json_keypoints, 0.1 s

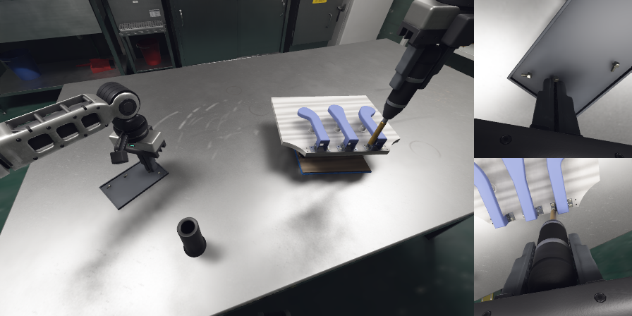R 465 -353 1024, 0 0 -100, -3 -100 0, 37. L 506 203 775, 2 0 -100, 30 95 0, 2. Base. Head -4 48. Camera 119 -6 1222, 67 -5 -74, -7 -100 0
{"right": {"points": [465.9, -352.8, 1143.9, 466.4, -324.4, 1024.0, 464.5, -381.0, 1023.9]}, "left": {"points": [503.9, 203.0, 895.1, 509.1, 213.3, 775.2, 502.5, 192.7, 775.1]}, "base": [0.0, 0.0, 0.000], "head": [-0.071, 0.838]}

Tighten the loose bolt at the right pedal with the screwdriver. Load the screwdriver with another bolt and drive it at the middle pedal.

{"right": {"points": [466.9, -352.8, 1139.1, 467.2, -329.5, 1019.1, 465.7, -376.1, 1019.1]}, "left": {"points": [504.1, 203.1, 894.2, 509.0, 212.5, 774.2, 502.9, 193.5, 774.1]}, "base": [-0.1, 0.0, 0.000], "head": [-0.073, 0.838]}
